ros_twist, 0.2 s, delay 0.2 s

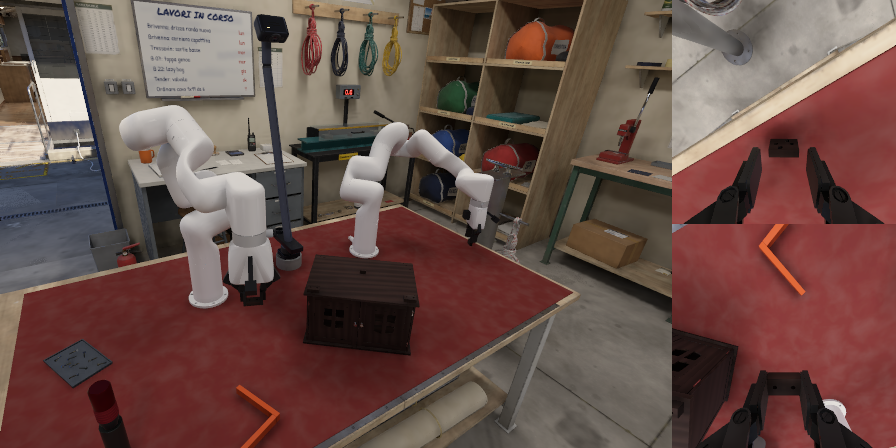R 407 -301 222, 0 0 -100, -38 -93 0, 32. L 244 803 49, 0 0 -100, 85 -53 -1, 47. Camera 1110 -556 762, -74 52 -42, 55 83 5

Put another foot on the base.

right_twist: {linear: {x: -0.091, y: 0.225, z: 0.001}, angular: {x: 0.03, y: 0.00, z: -0.20}}
right_gripper: {position: 0.021}
left_twist: {linear: {x: 0.000, y: 0.000, z: 0.000}, angular: {x: 0.00, y: 0.00, z: 0.00}}
left_gripper: {position: 0.047}
